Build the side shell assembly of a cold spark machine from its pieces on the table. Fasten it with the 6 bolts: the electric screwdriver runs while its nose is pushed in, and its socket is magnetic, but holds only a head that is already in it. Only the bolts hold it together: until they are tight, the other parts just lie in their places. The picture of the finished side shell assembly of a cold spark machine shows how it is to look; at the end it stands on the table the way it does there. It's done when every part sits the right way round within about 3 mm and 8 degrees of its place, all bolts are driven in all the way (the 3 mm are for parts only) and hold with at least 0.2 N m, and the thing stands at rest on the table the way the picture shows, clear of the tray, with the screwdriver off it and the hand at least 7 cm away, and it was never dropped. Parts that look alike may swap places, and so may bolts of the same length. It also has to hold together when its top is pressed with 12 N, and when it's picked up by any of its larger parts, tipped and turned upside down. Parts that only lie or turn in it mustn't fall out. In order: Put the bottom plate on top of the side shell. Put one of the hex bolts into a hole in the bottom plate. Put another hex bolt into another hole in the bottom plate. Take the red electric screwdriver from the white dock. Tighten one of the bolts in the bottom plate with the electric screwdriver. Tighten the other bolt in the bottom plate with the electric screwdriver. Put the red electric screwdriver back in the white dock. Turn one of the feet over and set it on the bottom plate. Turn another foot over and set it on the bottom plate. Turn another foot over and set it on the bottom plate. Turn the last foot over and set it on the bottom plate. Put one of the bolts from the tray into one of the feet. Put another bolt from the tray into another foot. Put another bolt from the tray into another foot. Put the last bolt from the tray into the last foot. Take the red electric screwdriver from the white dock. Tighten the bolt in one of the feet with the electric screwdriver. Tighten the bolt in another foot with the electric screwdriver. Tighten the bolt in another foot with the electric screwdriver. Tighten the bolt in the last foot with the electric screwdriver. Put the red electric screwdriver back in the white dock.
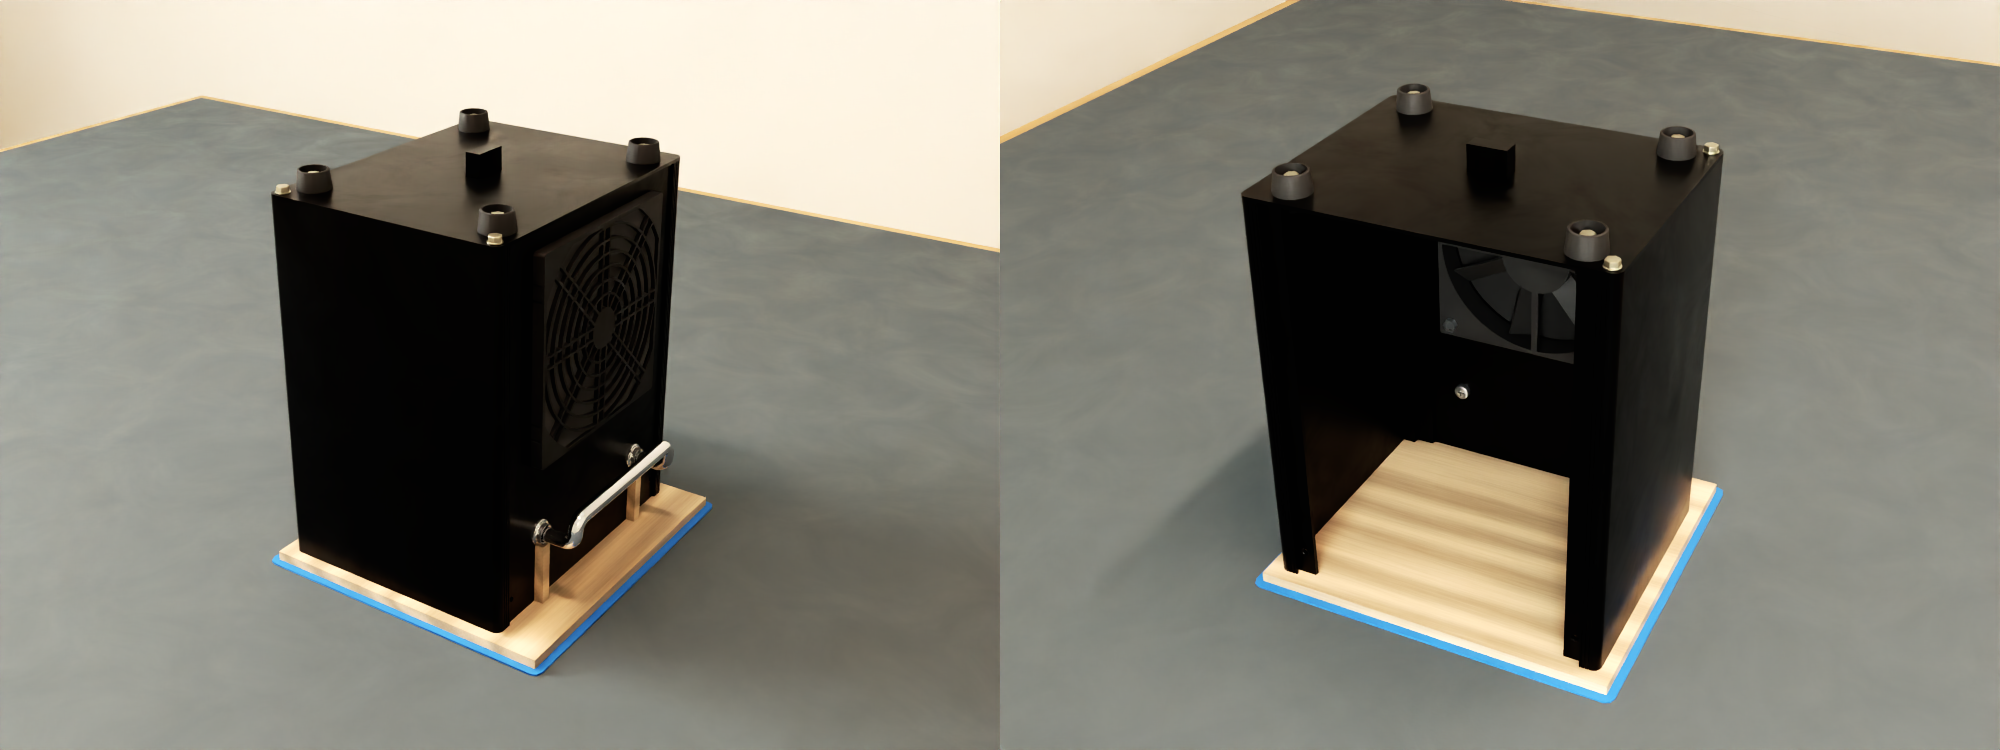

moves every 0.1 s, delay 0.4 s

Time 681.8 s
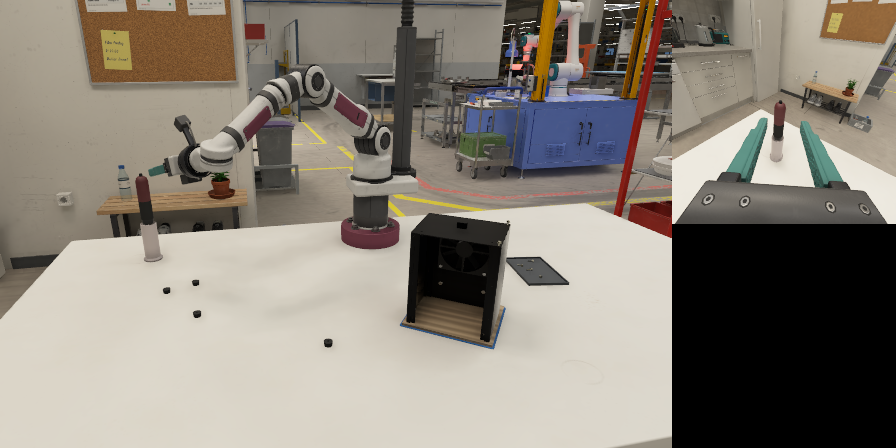C520 R394563511436527572575501566048

R483531513499503500500
R487520511
R491510509
hold
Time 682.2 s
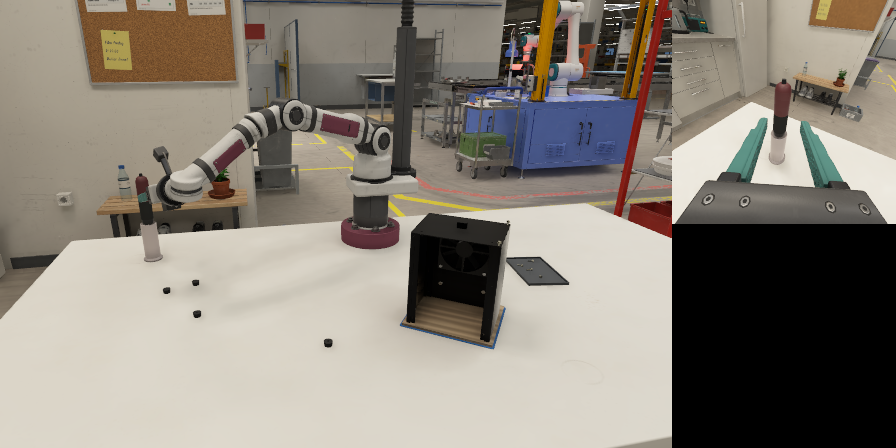C520 R384580519444530577581500558048

hold
R499500500
hold
R500500500
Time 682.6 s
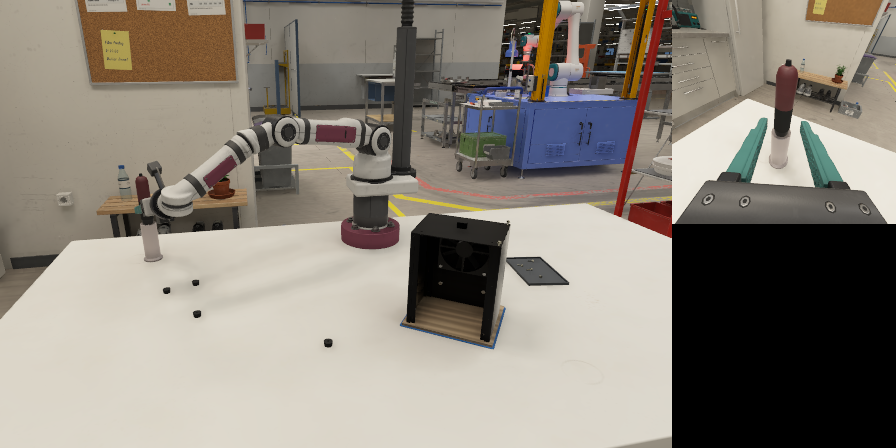C520 R380586523445530578582501557048

hold
hold
hold
hold
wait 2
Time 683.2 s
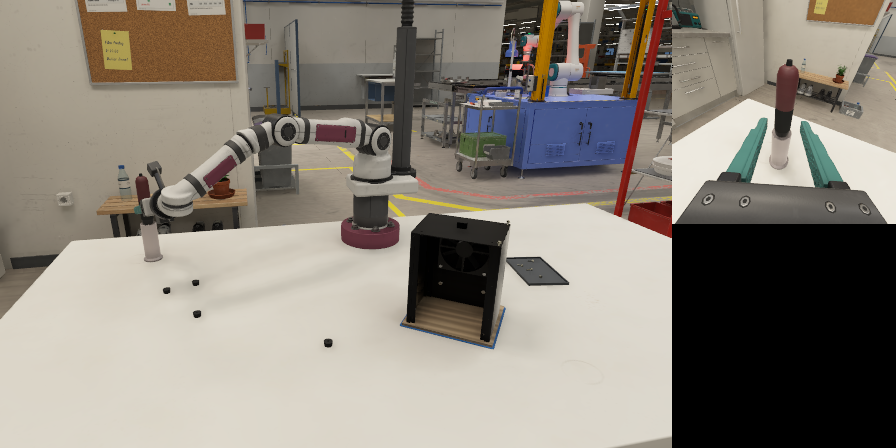C520 R380586523445530578582501558048

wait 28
R498501502
R495502506
R491505511
R488508516
R486508517
R486507517
R490505513
R493503509
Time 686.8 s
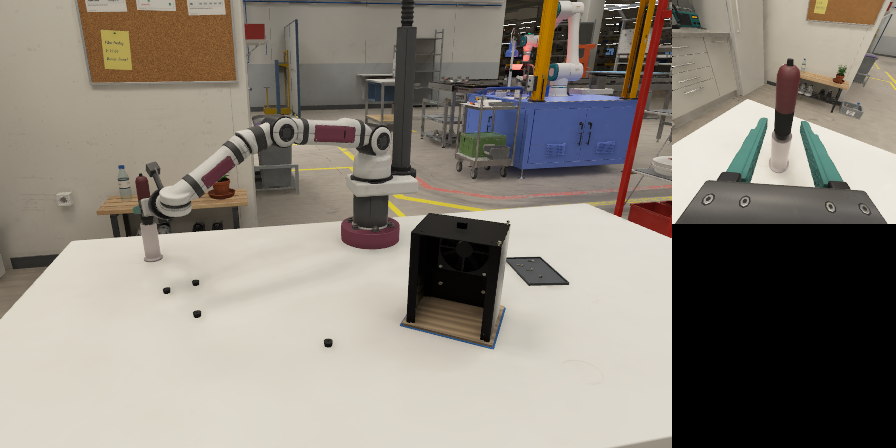C520 R377587526445530578582501558048

R496502505
R498501502
R499500501
R500500500500500500460
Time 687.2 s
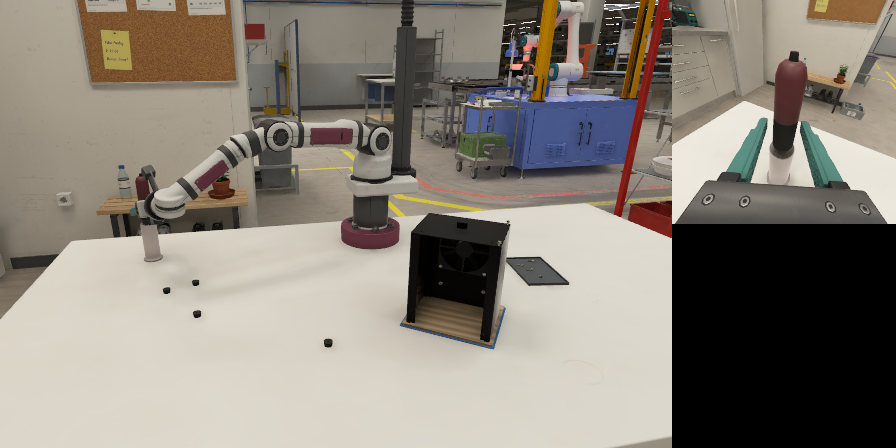C520 R372590533445530578582501557048

R500500500500500500460
R500500500500500500460
R500500500500500500460
hold
